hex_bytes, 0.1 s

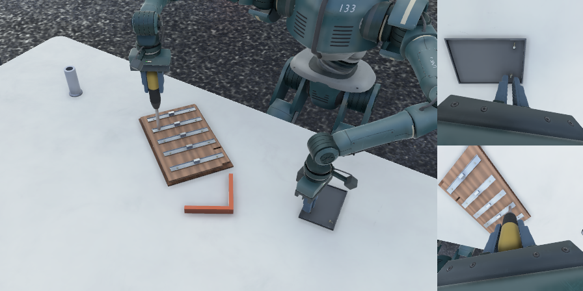R -187 751 1047, 1 100 0, -100 1 4, 33. L 247 902 728, 0 100 0, -64 0 -77, 11. Base. Camera 1692, 0 68 73, 100 -1 0

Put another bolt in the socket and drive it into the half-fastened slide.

8017FE810800800800FF580D80580C80080079CE6A800800800
